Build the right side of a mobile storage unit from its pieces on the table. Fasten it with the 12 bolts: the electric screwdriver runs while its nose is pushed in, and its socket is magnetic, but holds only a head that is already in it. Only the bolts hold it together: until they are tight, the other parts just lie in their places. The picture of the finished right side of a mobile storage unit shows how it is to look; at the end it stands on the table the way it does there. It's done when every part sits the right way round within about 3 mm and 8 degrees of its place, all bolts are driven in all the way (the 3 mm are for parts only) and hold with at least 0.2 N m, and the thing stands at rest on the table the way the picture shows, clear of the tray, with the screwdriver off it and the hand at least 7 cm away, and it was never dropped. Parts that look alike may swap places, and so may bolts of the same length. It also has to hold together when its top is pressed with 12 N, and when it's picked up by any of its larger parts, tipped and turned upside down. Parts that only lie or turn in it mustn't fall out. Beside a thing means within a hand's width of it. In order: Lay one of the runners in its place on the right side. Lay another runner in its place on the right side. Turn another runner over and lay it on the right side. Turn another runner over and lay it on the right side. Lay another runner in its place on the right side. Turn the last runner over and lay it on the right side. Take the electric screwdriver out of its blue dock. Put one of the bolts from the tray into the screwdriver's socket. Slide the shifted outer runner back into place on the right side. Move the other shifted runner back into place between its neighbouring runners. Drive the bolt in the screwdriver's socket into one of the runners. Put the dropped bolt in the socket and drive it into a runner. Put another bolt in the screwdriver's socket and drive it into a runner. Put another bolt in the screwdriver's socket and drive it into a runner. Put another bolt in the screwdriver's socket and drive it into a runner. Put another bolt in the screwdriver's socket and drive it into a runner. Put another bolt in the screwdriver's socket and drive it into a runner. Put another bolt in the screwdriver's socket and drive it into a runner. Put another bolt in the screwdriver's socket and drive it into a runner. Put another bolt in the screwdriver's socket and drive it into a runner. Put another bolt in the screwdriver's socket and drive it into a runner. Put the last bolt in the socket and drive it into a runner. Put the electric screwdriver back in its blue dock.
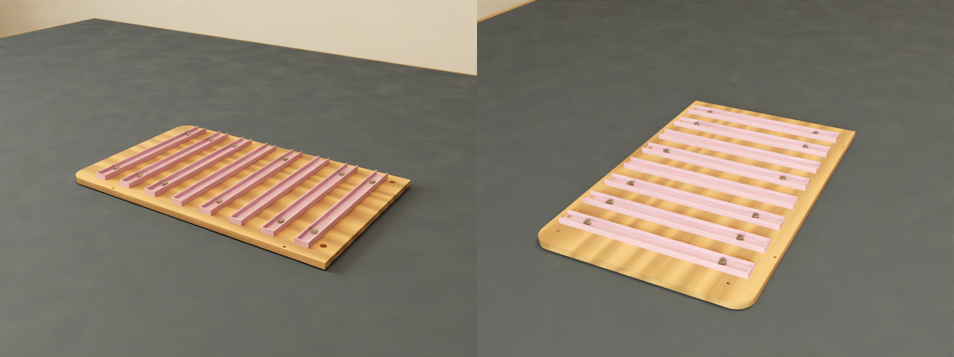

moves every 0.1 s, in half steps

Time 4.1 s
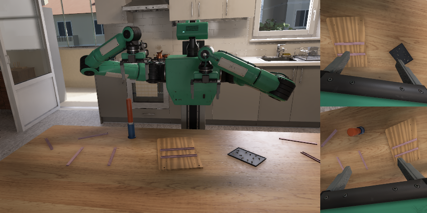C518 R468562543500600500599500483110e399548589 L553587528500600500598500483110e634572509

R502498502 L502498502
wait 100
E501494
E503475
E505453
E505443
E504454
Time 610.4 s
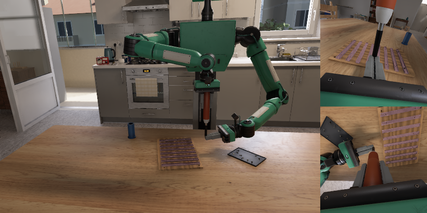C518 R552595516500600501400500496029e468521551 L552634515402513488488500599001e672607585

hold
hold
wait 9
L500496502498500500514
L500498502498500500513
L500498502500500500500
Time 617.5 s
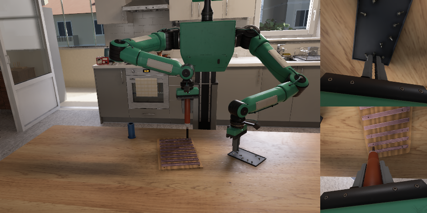C518 R533609540500600502400500496029e447527565 L588650508500600500426500433007e672578546

hold
hold
hold
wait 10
R502500498 L500502502500504500500
R501504492 L502506502500510500500
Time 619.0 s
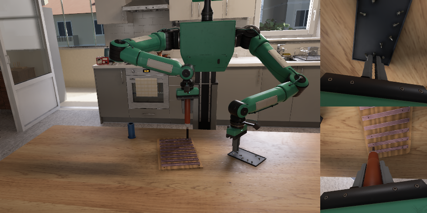C518 R533609539500600502400500496029e448528565 L588650508500600501424501435007e672578546

R500506488 L502508502
R500504488 L502506502500504500500
R499502494 L502506502
R500502500 L502506502
hold
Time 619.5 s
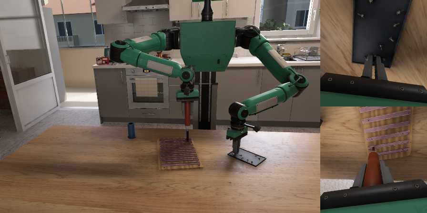C518 R532611537500600502400500496029e448529564 L589652508500600501422501437007e672578546

hold
L500498502498500500493
hold
hold
hold
hold
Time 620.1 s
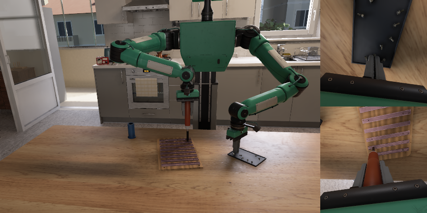C518 R532611537500600502400500496029e448529564 L589652508500600500422500437002e672578547

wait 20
R500498502
R500500502
R500504502
R500504502
R500506502
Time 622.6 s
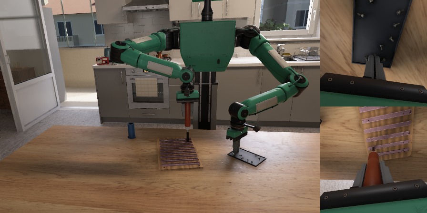C518 R532613537500600502400500496029e448529564 L589652508500600500422500437002e672578547

R500506502e504500497
R500504502
hold
hold
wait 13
R499502504
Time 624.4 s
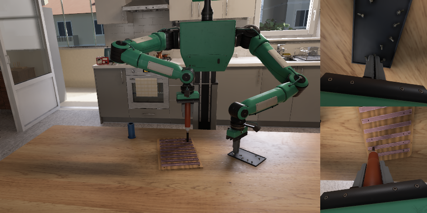C518 R533613537500600502400500496029e449529564 L589652508500600500422500437002e672578547

R499506504 L498488502500504500500
R498512502 L499476504500510500500
L499460504500526500500
R500508502 L497452505500546502500
L493450505501560504500
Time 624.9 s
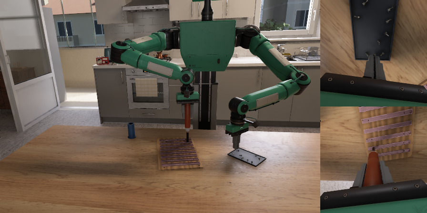C518 R532614537500600502400500496029e449530564 L589645509500600500412500453002e673574545

L488452510498568511500
L484460513493568519500
R499506504 L480470516491568528500
L478478516485566533500
L474482515482562536500
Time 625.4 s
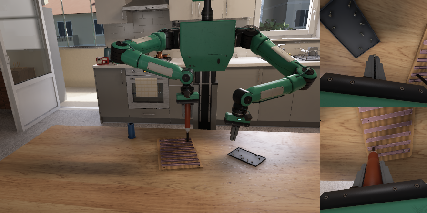C518 R532614537500600502400500496029e449530564 L584636512480598498403481513002e681569545

R500508502 L472486513478560536500
L471490511474560537500
L471494509468558538500
L469494509464554539500e528502523
L467496508462550539500
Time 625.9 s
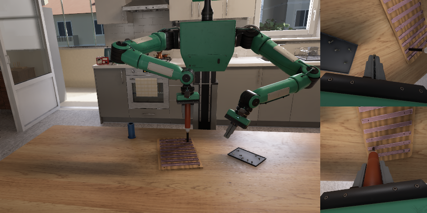C518 R533615537500600502400500496029e449530564 L577634514447585493434464566002e690569552

L465498508458546540500
L465498506456542540500
L463498507454540541500
L460498505454532539500
L460498503458524536500e485552533
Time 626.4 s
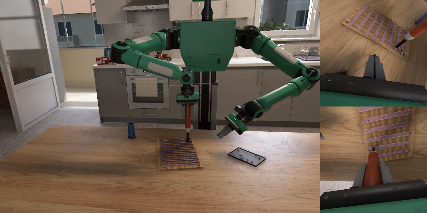C518 R533615537500600502400500496029e449530564 L567634516418557491475480595002e693573557

R499506504 L458498501461520533500e472590562
L447498499466514540500
R501508504 L441500500475506543500
L449500499484502533500
R498506502 L462500501493500519500
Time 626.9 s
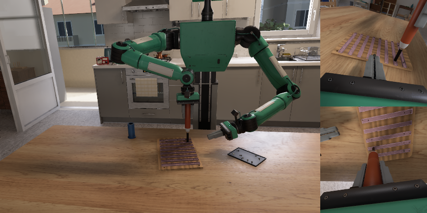C518 R533615537500600502400500496029e449530564 L554634515404525489488499599002e680599576

R498506502 L480498500
hold
hold
hold
hold
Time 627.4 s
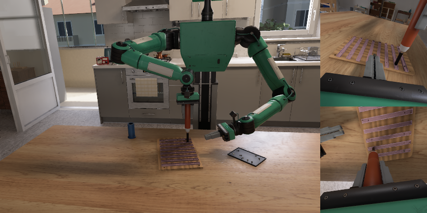C518 R533615537500600502400500496029e449530564 L552634515403521488488500599002e677601577

hold
hold
R498506502
hold
hold
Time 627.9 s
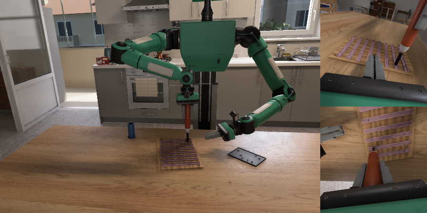C518 R532615537500600502400500496029e449530564 L552634515403521488488500599002e677601577

hold
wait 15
R498504502500502498500
R490500504499502494500
R482496503500500486500
R470498503500500478500
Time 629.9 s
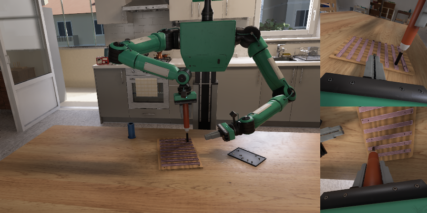C518 R530614537507600502400507496029e445531567 L552634515403521488488500599002e677601577

R462502501501500469500
R456506502502500465500 L498498502498500500500
R456508502502500465500 L500498502
R460510501500500467500e455514567
R468510502499500474500
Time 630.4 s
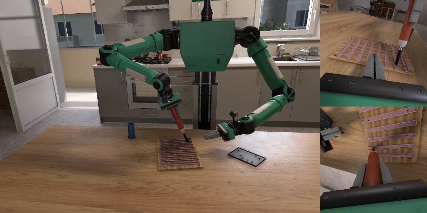C518 R519617536538592503408538496029e429535587 L551634515403521488488500599002e677601578

R476506500500500480500
R482502501500500488500
R488488500
R496470499499500504500
R510446498499500516500
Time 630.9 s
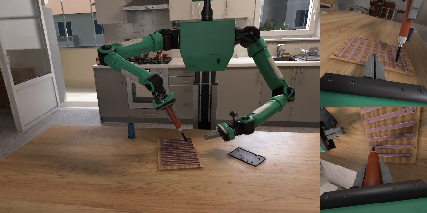C518 R515614536542591503410542497029e425535593 L552634515403521488488500599002e676601578

R528430495499500527500
R549422489500500533500
R566422484500500536500e568442399
R579430478499500539500
R586438471498500537500
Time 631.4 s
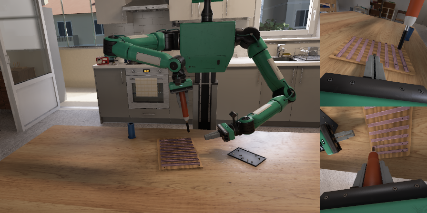C518 R530596532512599503401512496029e439522573 L552634515403521488488500599002e677602577

R587442462499500529500
R584448457497500519500
R576468450497500509500
R566490450
R544508462
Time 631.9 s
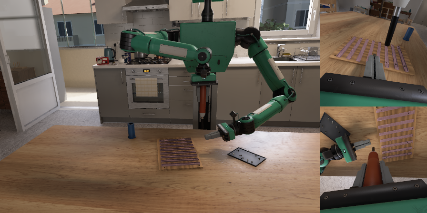C518 R550588519500600502400500496029e464515553 L552634515403521488488500599002e677602577

R524514475
R508510490
hold
hold
hold
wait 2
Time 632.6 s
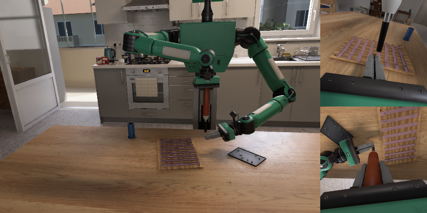C518 R552590517501600502400501496029e468517551 L552634515403521488488500599002e677602577

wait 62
R500500500
R499504496
R499510494
R497512494
R498508498
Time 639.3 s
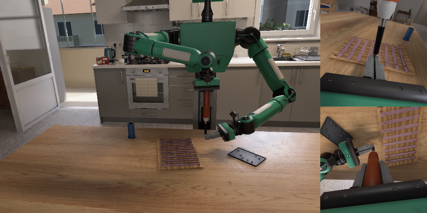C518 R552592516501600502400501496029e468519551 L552634515403521488488500599002e677602577

hold
hold
hold
hold
R500498502
hold
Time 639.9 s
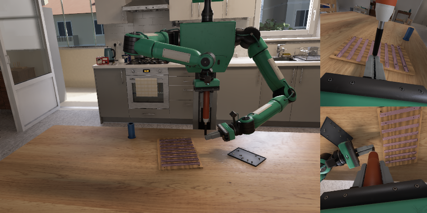C518 R552594515501600502400501496029e468519551 L552634515403521488488500599002e677602577

hold
hold
hold
hold
hold
hold
hold
hold
hold
hold
hold
hold
hold
R498494502
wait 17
R499498504
R499502504
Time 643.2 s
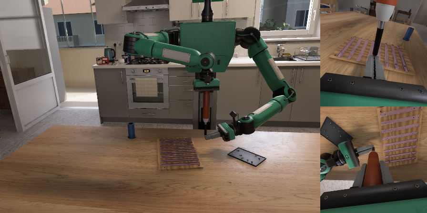C518 R552593515501600502400501496029e468519551 L552634515403521488488500599002e677602577

R498504502
R500506502
R500506502
R500508502 L498494502
R500508502 L498492502499500504500
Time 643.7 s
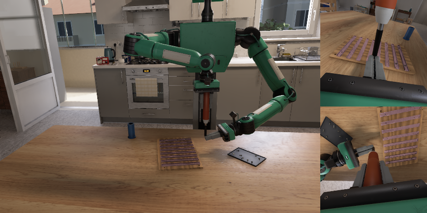C518 R552595515500600502400500496029e468520551 L552634515403522488488500599002e677602577

L496492503498500514500
L494492501498500523500
R499504504 L494494503496500525500
L496494503496500523500
hold
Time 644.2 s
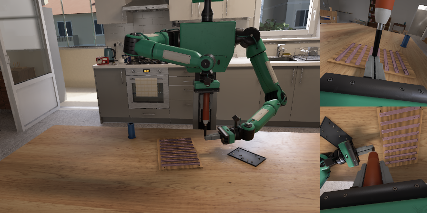C518 R552595515500600502400500496029e469520551 L551634515401505488488500599001e670609586

R500500502 L498494500500500502500
R501496504 L500494502502500489500
R501494504 L502494502502500486500
hold
L498498502500500498500
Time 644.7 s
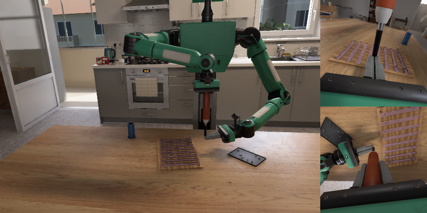C518 R552594515500600501400500496029e468520551 L552634515401512488488500599001e673607583

L498498502
hold
hold
hold
hold
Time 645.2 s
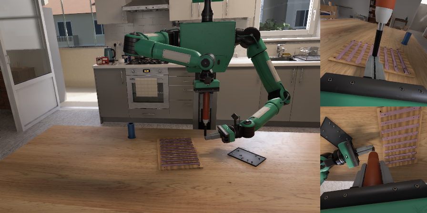C518 R552595515500600501400500496029e468520551 L552634515401512488488500599001e673607583

hold
hold
hold
hold
hold
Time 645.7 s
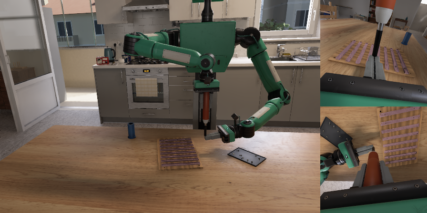C518 R552595515500600501400500496029e468520551 L552634515401512488488500599001e673607583

hold
hold
hold
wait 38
L498498502500500500514
L498498502500500500513
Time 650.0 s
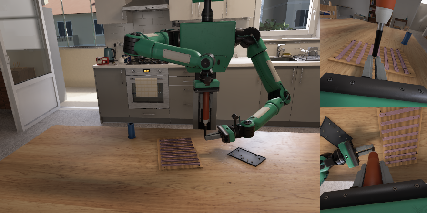C518 R552595516500600502400500496029e468520551 L551634515401512488488500599015e673607583

hold
hold
hold
hold
R493490505 L509498503502498498500
R481484509 L521496504505498495500
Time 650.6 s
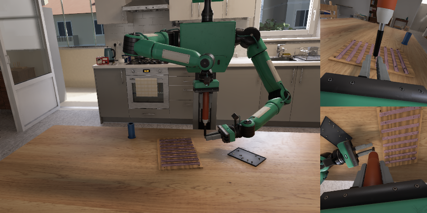C518 R551594516501600502400501496029e468520551 L553634515402513488487499599014e674606583

R461482519 L533496502518498485494
R438492531 L537496502536494473500
R423502538 L538498495547488467500
R420512541 L533500494551484465500
R422516540 L531502492551482465500
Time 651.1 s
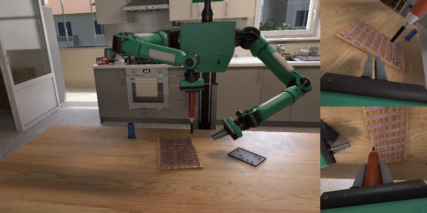C518 R534595524501600501400501497029e453519560 L561634514410541489475469592007e689586564

R427516537500500502500e443502545 L529502491545478468500
R433512534 L525504494541478470500e496398418
R433512534e451500545 L524504496541476470500e493442446
R423520538 L525508494545470466500e491480473
R417518537 L524500488546462461500
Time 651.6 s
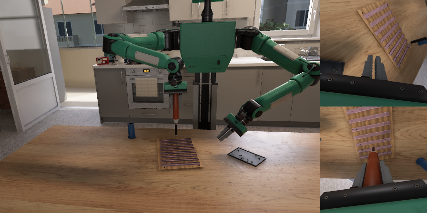C518 R515600532500600501400500496029e438520574 L568635511428569491444450566007e690564547

R418532541 L525506490545456458500
R427538535 L527508489545450456500
R450534525 L526508487541446456500
R470524513 L526508487537442457500
R489512506 L527508489531440458500
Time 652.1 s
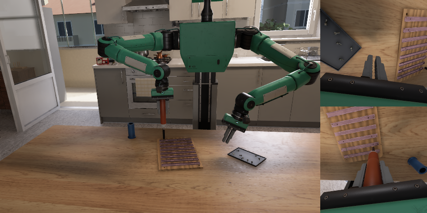C518 R500609539500600502400500497029e428524587 L575638507463593496407464512007e682561540

R498502502 L529508489525438459500e450492468
L530510489521436460500
L531512491517434460500
L533514490513430469500
L537518489508428478500
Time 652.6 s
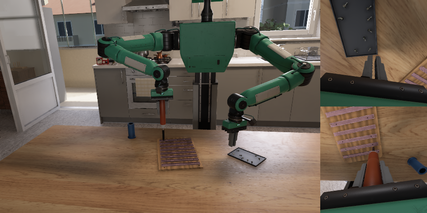C518 R500609539500600502400500496029e427524588 L583641504496600500413496451007e671561535

L541526489504430487500
L538530487501436494500e506514511
L529532493500458498500
L514530498
L504520501
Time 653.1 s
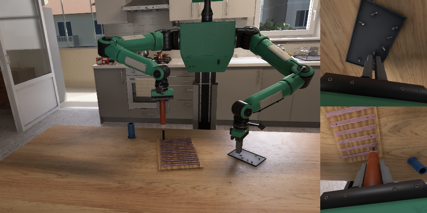C518 R500609539500600502400500496029e427524587 L590649501500600501437501422007e671565537

hold
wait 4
R500496502
hold
hold
hold
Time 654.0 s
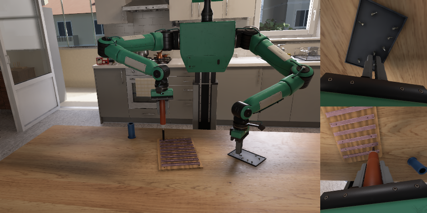C518 R500609539500600502400500496029e427524588 L590649502500600500437500423007e671565537

hold
hold
hold
hold
hold
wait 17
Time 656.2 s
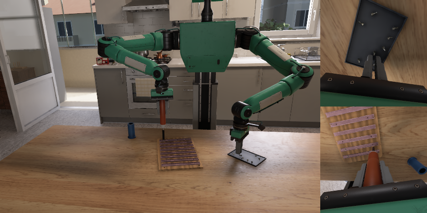C518 R500609539500600502400500496029e427524588 L590649502500600501437500423007e671565537

hold
hold
hold
hold
hold
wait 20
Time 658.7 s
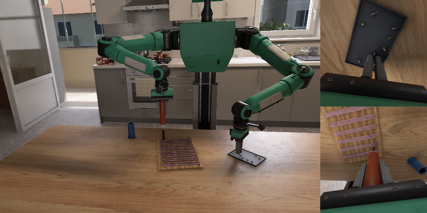C518 R500609539500600502400500496029e427524588 L590649502500600501437500423007e671565537

hold
hold
hold
hold
hold
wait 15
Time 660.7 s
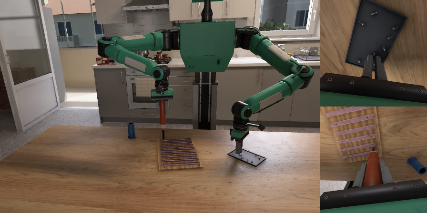C518 R500609539500600502400500496029e427524588 L590649502500600501437500423007e671565537

hold
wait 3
L502500502
R501500496 L502506500500496500500
R503504491 L502512500
R504506489 L502514500
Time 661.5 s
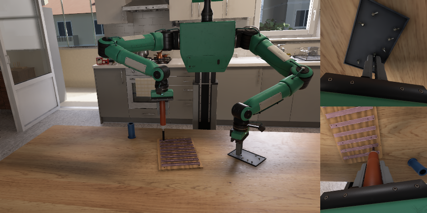C518 R500610537500600502400500496029e428524587 L590651501500600501438501421007e671566537

R505506491 L502512502
R503502495 L502506502
R502500500
L500502502500498500500
hold
